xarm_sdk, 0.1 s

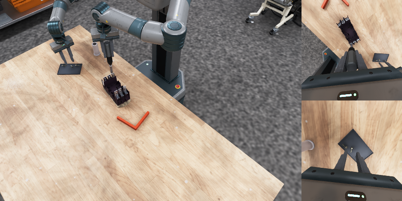R 644 -172 52, -1 0 -100, 100 -8 -1, 36. L 537 162 261, -2 -7 -100, 86 -50 2, 29. Base. Camera 1005 968 1083, -41 -42 -81, -72 70 0
right.set_servo_cartesian([644.1, -171.9, 52.2, -179.7, -0.1, 85.6])
right.set_gripper_position(237)
left.set_servo_cartesian([536.9, 162.2, 260.7, 178.9, 3.8, 59.8])
left.set_gripper_position(192)
base.move(0.0, 0.0, 0.0)

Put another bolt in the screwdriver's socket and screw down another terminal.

right.set_servo_cartesian([643.6, -171.7, 49.2, -179.7, -0.1, 85.7])
left.set_servo_cartesian([536.6, 162.2, 261.9, 178.8, 3.8, 59.8])
left.set_gripper_position(1)
base.move(0.0, 0.2, 0.0)
